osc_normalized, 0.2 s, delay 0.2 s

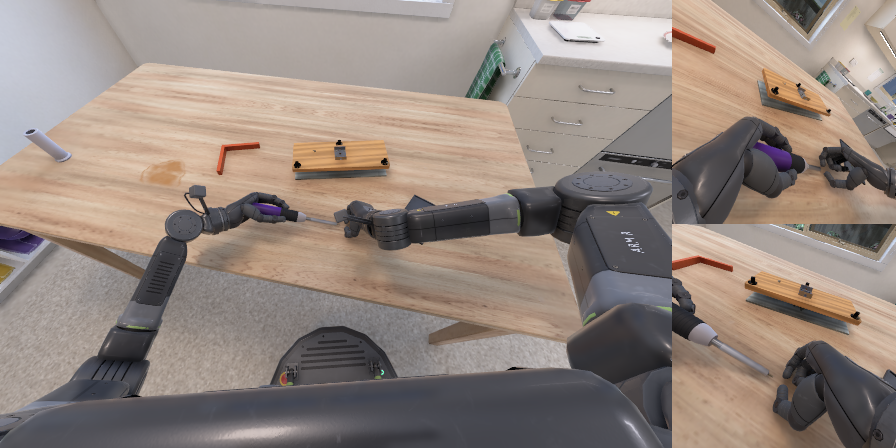R 446 -56 -1, 5 37 -93, 100 -9 1, 3, tips 18 34 107, 18 60 108, 7 43 74, -10 40 66, -21 39 60. L 462 116 62, -14 -93 -33, -98 8 18, 23, tips 15 -26 124, 23 -64 125, 6 -64 125, -10 -43 56, -22 -42 51. Base. Head -3 53. Camera 107 -4 558, 53 -4 -85, -6 -100 1

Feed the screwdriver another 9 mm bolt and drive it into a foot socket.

[0.000, 0.000, 0.000, 0.000, 0.000, 0.000, 0.94, 0.000, 0.000, 0.000, 0.000, 0.000, 0.000, 0.000, 0.000, 0.000, 0.000, 0.000, 0.000, 0.000, 0.000, 0.000, 0.000, 0.000, 0.000, 0.000, 0.000, 0.000, 0.84, 0.000, 0.000, 0.000, 0.000, 0.000, 0.000, 0.000, 0.000, 0.000, 0.000, 0.000, 0.000, 0.000, 0.000, 0.000, 0.000, 0.000, 0.000, 0.000, 0.000]
